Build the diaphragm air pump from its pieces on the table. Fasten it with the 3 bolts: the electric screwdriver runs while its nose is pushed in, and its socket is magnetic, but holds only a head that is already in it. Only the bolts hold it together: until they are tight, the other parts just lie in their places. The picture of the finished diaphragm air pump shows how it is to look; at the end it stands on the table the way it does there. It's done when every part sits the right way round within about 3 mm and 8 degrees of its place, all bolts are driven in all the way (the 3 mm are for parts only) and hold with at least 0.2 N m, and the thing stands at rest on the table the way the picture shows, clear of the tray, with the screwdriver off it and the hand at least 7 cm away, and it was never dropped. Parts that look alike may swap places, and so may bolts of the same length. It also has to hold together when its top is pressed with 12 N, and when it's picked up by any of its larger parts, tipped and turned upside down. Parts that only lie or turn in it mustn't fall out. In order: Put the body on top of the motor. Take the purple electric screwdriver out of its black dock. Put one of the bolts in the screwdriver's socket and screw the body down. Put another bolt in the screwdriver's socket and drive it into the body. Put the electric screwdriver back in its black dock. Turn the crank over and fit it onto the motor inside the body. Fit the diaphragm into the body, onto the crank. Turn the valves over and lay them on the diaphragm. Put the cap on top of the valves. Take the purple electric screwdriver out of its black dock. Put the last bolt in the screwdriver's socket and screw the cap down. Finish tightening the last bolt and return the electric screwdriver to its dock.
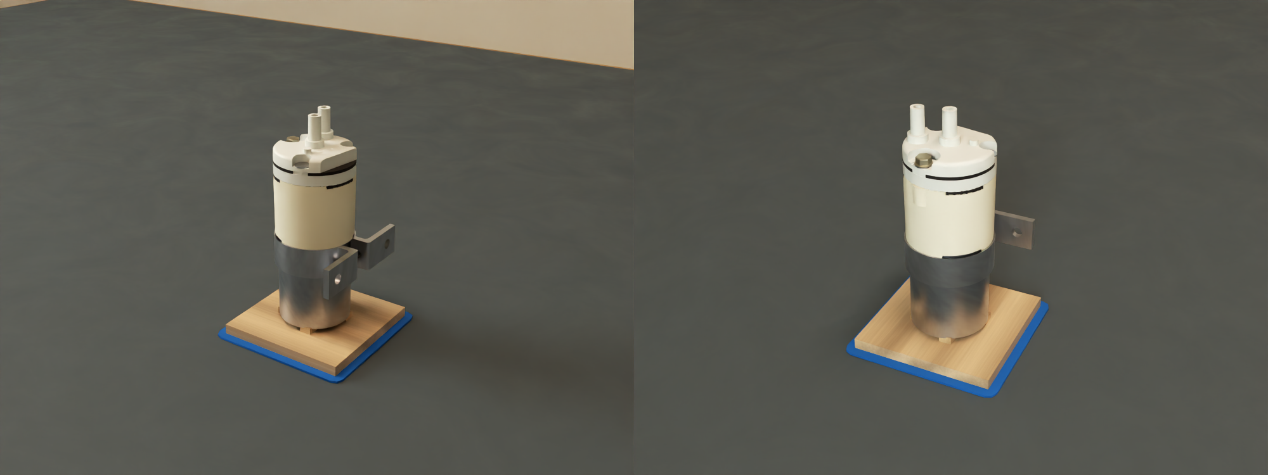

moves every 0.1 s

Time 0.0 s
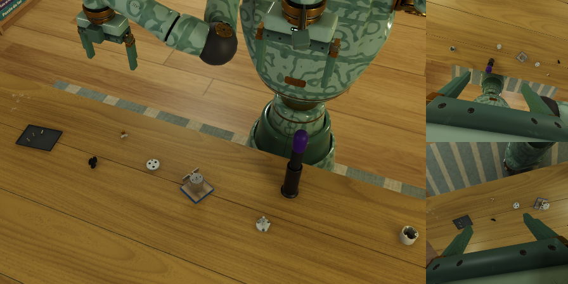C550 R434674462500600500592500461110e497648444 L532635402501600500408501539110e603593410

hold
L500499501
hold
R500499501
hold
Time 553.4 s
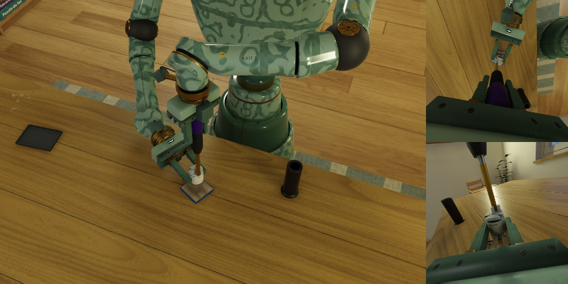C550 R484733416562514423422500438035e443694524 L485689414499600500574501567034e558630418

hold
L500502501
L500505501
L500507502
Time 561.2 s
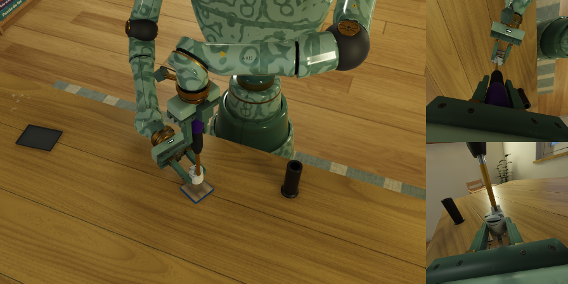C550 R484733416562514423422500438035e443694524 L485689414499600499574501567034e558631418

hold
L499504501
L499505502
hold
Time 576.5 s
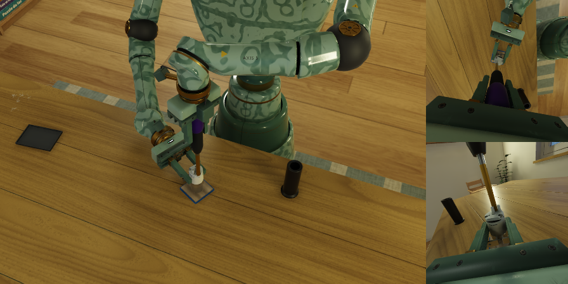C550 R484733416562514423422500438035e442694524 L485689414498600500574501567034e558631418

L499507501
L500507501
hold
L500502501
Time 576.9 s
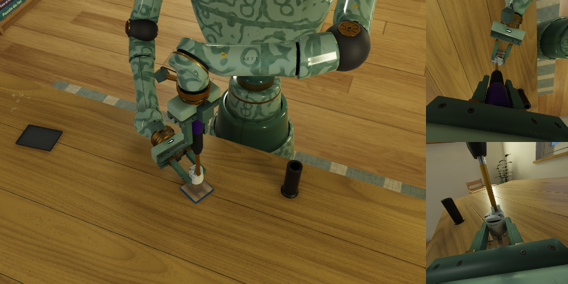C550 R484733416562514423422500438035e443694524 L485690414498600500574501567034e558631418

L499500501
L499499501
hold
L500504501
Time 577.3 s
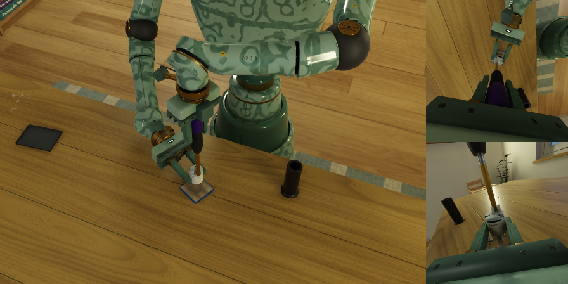C550 R484733416562514423422500438035e442694524 L485689414499600500574501567034e558630418

L500507501
L500507501
L500505501
L500502501
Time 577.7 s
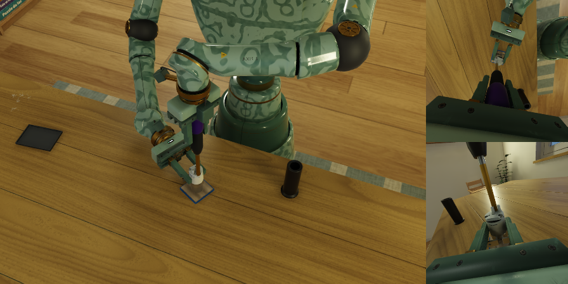C550 R484733416562514423422500438035e443694524 L485690414499600500574501567034e558631418

L500499501
L500499501
hold
L500504502
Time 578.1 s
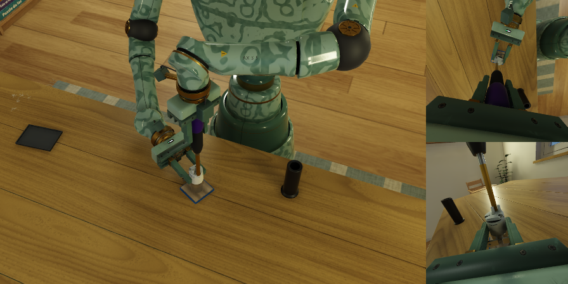C550 R484733416562514423422500438035e442694524 L485689414498600500574501567034e558630418

L500507502
hold
hold
L499502501
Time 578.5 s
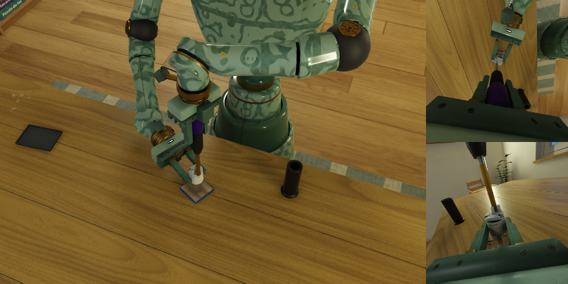C550 R484733416562514423422500438035e443694524 L485690414498600499574502567034e558631418

L499499501
L499499501
hold
L499504501
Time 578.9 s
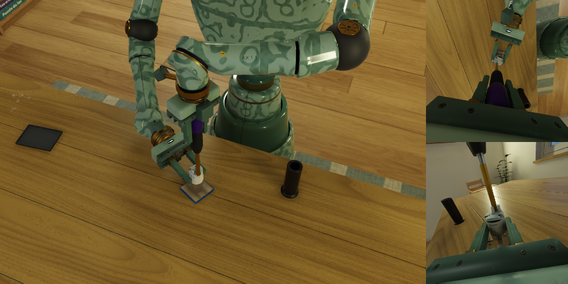C550 R484733416562514423422500438035e442694524 L485689414499600500574501567034e558630418

L499506501
hold
hold
L500501501
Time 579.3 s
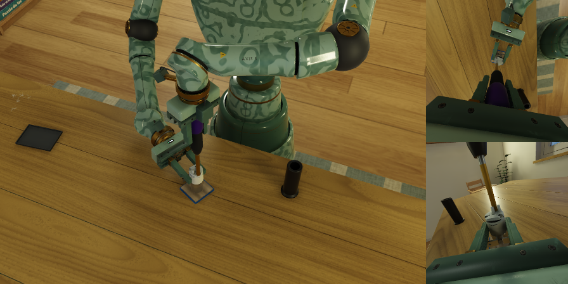C550 R484733416562514423422500438035e443694524 L485689414499600500574501567034e558631418

L500499501
L500499501
hold
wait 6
L499502501
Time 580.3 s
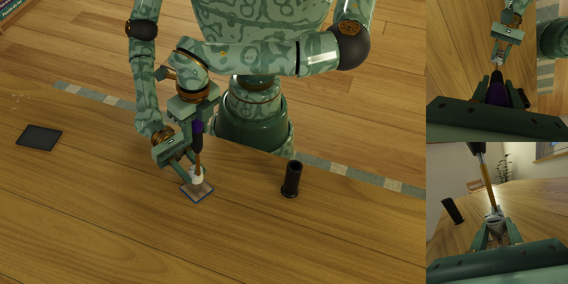C550 R484733416562514423422500438035e442694524 L485689414499600500574501567034e558630418

L499504501
hold
L500503501
L500504501
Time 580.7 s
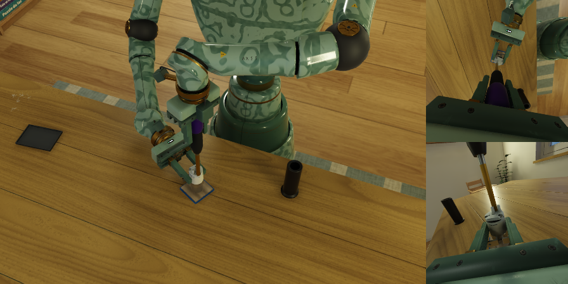C550 R484733416562514423422500438035e443694524 L485689414499600500574501568034e558631418

hold
L499504501
hold
hold
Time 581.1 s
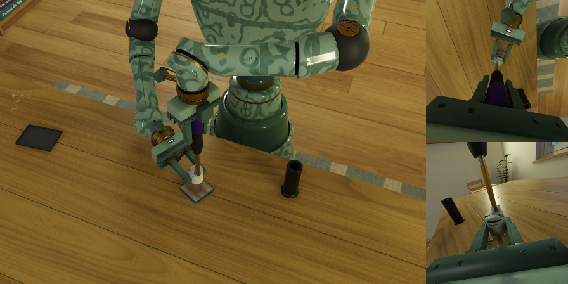C550 R484733416562514423422500438035e443694524 L485689414499600500574501567034e558631418

L500504501
hold
hold
hold
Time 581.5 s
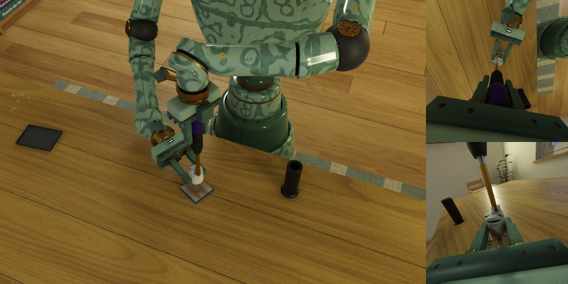C550 R484733416562514423422500438035e443694524 L485690414499600500574501567034e558631418

hold
hold
hold
hold
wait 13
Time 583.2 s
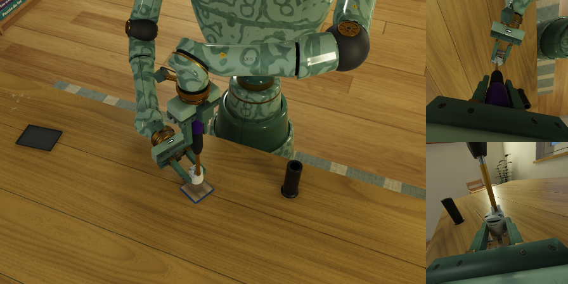C550 R484733416562514423422500438035e443694524 L485690414499600500574501567034e558631418

hold
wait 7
L500502501
L500499501
L500498501
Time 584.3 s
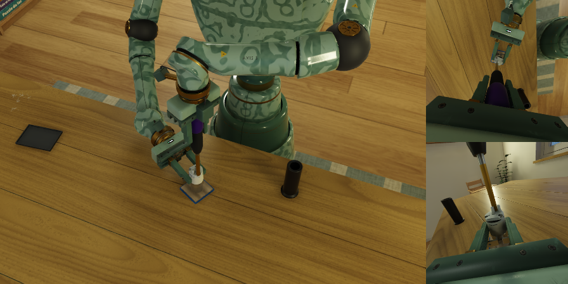C550 R484733416562514423422500438035e443694524 L485689414499600500574501567034e558631418

hold
L499502501
L500505501
L500506501
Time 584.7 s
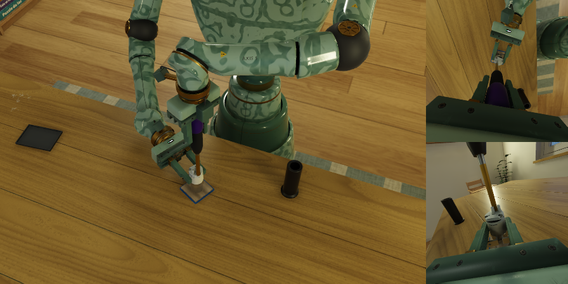C550 R484733416562514423422500438035e442694524 L485689414498600500574501567034e558631418

L500505501
L500503501
L500500501
L501499501
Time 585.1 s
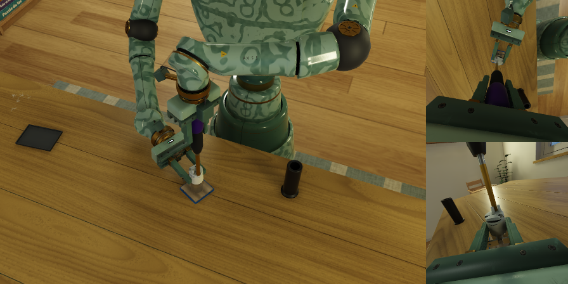C550 R484733416562514423422500438035e443694524 L485689414498600500574501567034e558631418

L501500501
L500502501
L500505501
L500507501
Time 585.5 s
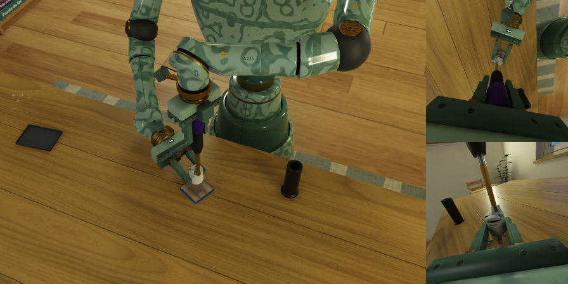C550 R484733416562514423422500438035e443694524 L485689414498600500574501567034e558631418

hold
L500502501
L500499501
L500498501
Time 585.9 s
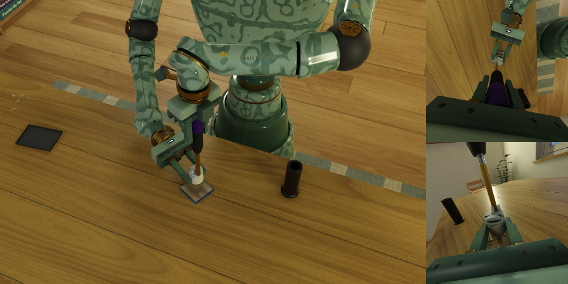C550 R484733416562514423422500438035e443694524 L485689414498600500574501567034e558631418

hold
L500502501
L500505501
L500506500
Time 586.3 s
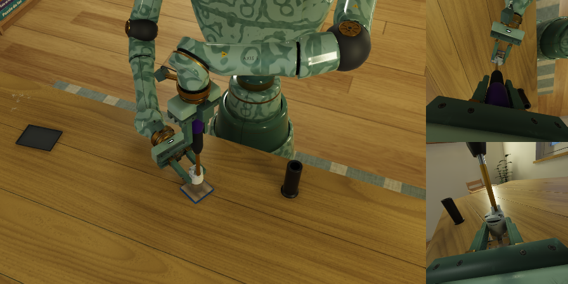C550 R484733416562514423422500438035e443694524 L485689414498600500574501567034e558631418

hold
L500502501
L500499502
L500498501
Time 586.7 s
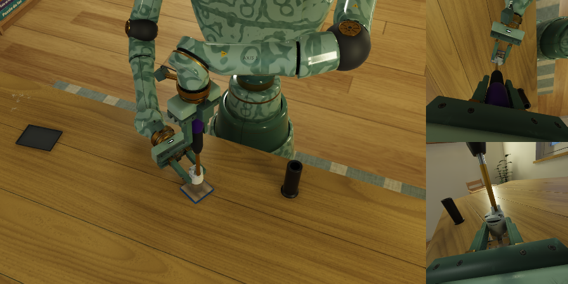C550 R484733416562514423422500438035e443694524 L485689414498600500574501567034e558631418

hold
L500502501
L500505501
L500506501
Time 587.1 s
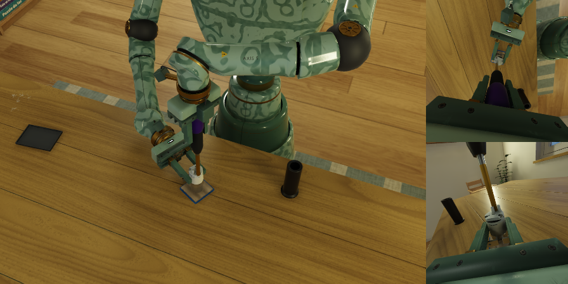C550 R484733416562514423422500438035e443694524 L485689414498600500574501567034e558631418

hold
L500502501
L500499501
L500498501
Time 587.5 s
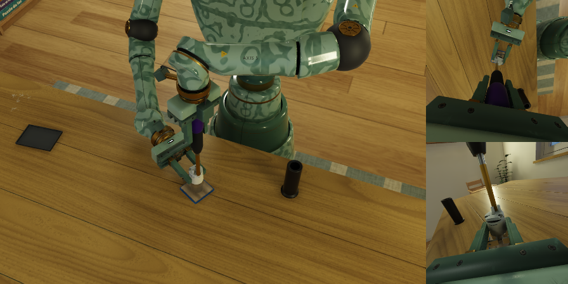C550 R484733416562514423422500438035e443694524 L485689414498600500574501567034e558631418

hold
L500502501
L500505501
L500506501
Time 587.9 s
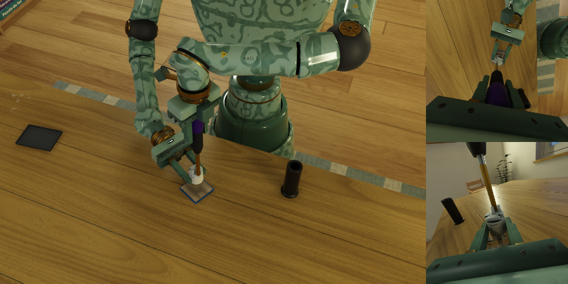C550 R484733416562514423422500438035e443694524 L485689414498600500574501567034e558631418

L499505501
L499503502
L499499502
L500498502
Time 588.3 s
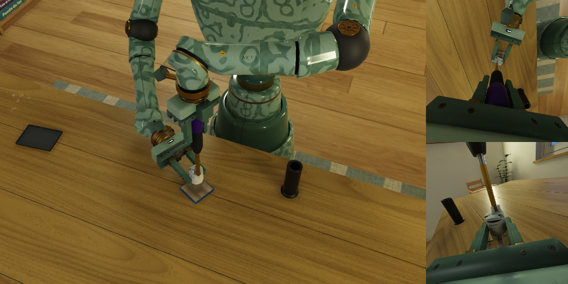C550 R484733416562514423422500438035e443694524 L485689414499600499574501567034e558631418

L500499502
L500502502
L500505502
L500506502
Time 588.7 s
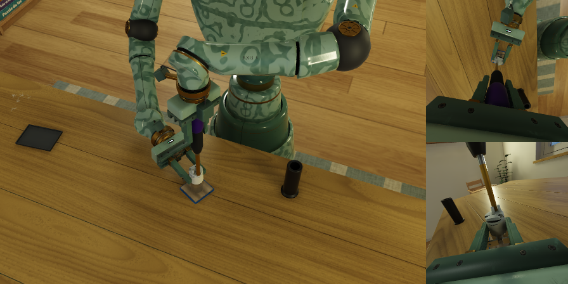C550 R484733416562514423422500438035e443694524 L485689415498600499574502567034e558631418

L500505502
L499503502
L499499502
L499498501
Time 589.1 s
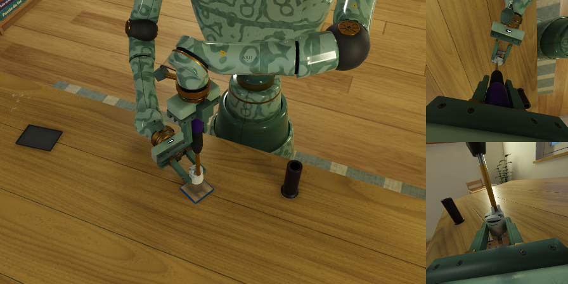C550 R484733416562514423422500438035e443694524 L485689415499600499574501567034e558630418

hold
L500502501
L500505502
L500506502
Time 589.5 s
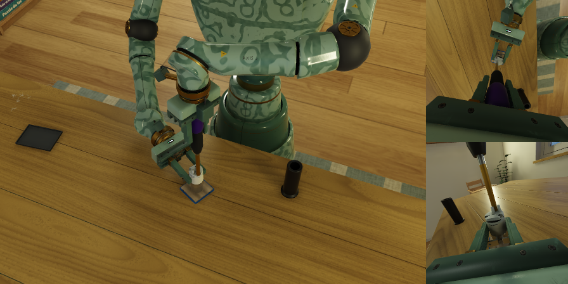C550 R484733416562514423422500438035e443694524 L485689414498600499574502567034e558631418

L499505501
L499503501
L499500501
L499499501
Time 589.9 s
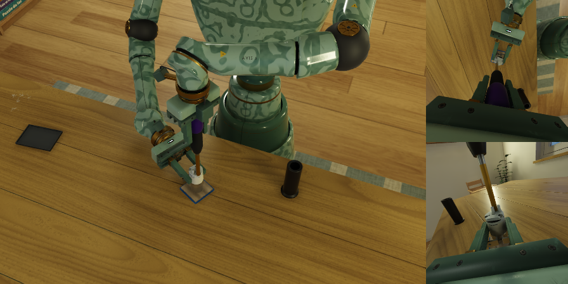C550 R484733416562514423422500438035e443694524 L485689414499600500574501567034e558631418

L499500501
L499502501
L499504501
L499506501
